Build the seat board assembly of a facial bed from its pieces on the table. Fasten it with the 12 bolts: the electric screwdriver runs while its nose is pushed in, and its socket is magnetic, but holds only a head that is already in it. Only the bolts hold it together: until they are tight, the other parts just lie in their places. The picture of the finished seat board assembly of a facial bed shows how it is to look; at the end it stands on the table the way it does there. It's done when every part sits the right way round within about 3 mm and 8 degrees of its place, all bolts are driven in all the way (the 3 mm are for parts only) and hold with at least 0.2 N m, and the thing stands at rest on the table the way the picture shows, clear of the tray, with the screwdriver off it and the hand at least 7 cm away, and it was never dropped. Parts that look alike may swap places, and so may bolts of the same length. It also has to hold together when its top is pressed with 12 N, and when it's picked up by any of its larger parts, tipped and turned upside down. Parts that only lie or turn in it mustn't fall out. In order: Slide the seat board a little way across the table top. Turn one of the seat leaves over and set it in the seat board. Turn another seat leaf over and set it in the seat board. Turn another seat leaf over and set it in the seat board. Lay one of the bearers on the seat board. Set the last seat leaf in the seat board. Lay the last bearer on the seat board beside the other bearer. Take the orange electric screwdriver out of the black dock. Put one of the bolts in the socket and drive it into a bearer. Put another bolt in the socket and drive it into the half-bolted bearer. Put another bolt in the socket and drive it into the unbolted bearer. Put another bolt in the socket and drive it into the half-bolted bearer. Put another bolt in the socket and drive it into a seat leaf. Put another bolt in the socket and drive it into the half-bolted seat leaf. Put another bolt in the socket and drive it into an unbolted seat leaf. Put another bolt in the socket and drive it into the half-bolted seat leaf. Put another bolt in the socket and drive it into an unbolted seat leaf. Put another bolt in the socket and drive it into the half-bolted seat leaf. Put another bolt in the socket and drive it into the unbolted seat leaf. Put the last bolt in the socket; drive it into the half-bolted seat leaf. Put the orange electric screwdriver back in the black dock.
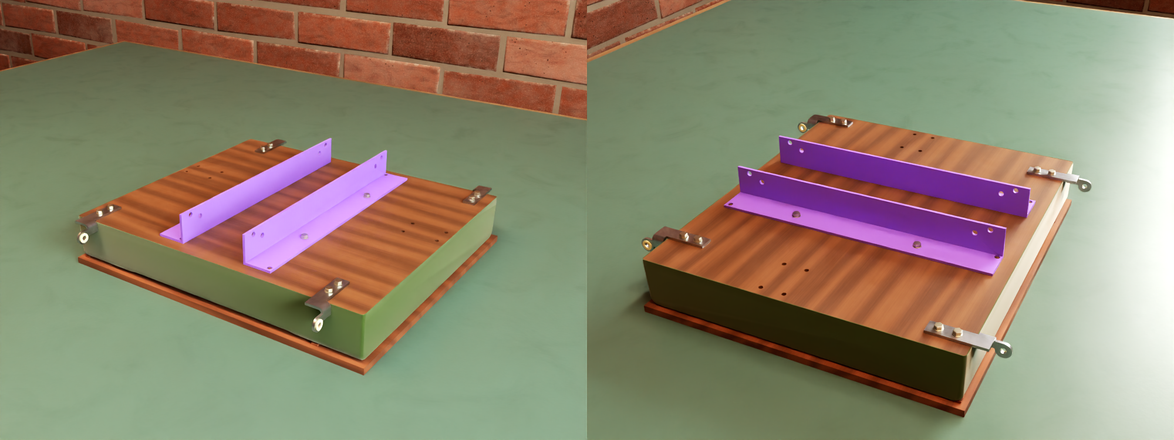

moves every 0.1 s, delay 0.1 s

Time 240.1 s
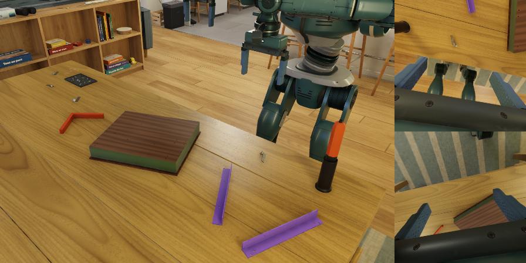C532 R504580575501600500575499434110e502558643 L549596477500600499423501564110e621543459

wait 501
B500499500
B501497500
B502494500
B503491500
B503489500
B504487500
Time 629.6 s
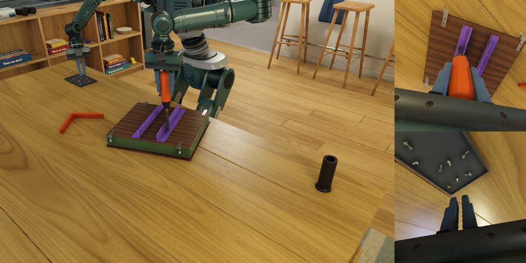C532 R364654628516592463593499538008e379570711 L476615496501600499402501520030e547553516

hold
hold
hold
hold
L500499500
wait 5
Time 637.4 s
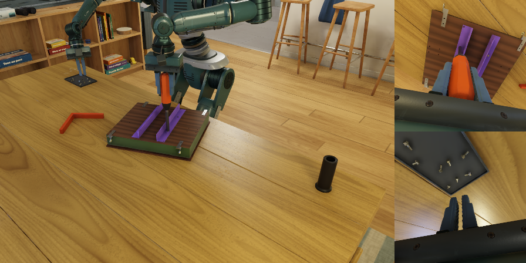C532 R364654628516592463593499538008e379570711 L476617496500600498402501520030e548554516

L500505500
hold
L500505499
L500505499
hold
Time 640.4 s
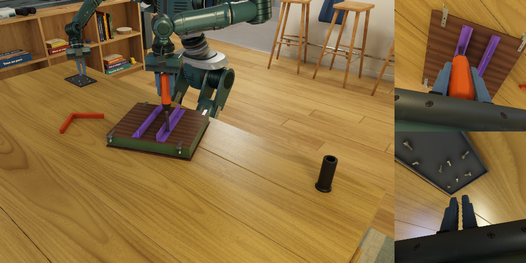C532 R364654628516592463593499538008e379570711 L476618497501600498402501520030e547554516

hold
hold
hold
hold
hold
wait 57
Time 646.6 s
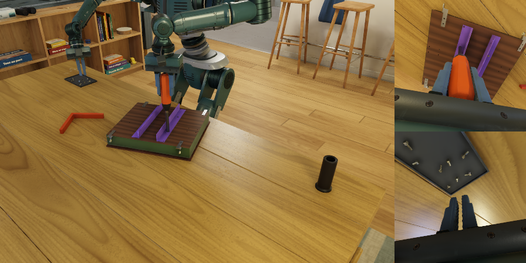C532 R364654628516592463593499538008e379570711 L476618497501600498402501520030e547554516

hold
hold
hold
hold
hold
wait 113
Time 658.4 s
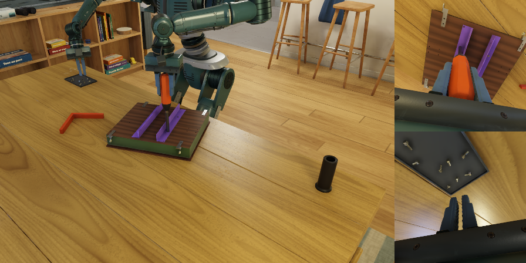C532 R364654628516592463593499538008e379570711 L476618497501600498402501520030e547554516

hold
hold
hold
hold
hold
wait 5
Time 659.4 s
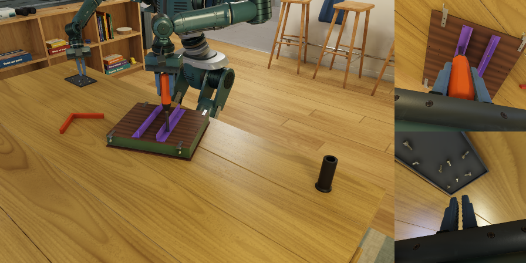C532 R364654628516592463593499538008e379570711 L476618497501600498402501520030e547554516

hold
hold
hold
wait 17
R500500500500498501500 L500503499
R500500502500494503500 L500501500
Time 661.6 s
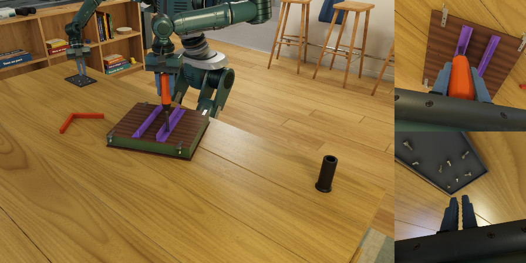C532 R364654628516592463593499538008e379570711 L476618497501600498402501520030e547554516

R500500504501487506500 L500499500
R501501507502479510500 L500495500
R501501509502473512500 L500490500
R501500510502469513500 L500482501
R501500510502467513500 L496476504500502500500
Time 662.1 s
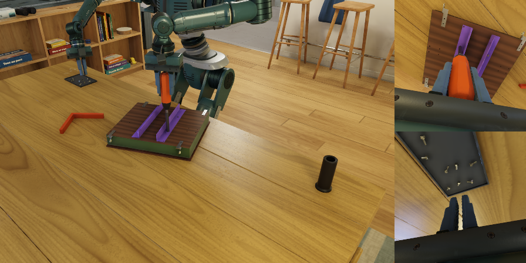C532 R364655631513594470576510564008e379570711 L476616496500600498402501520030e548554516

R500501510503467512500 L488474508500506500500
R500501510504467511500 L480474515500509500500e484486499
R501501510504467510500 L473474522500513500500
R501500511504467509500 L469476527500516500500
R501500511504467508500 L468478530500517500500
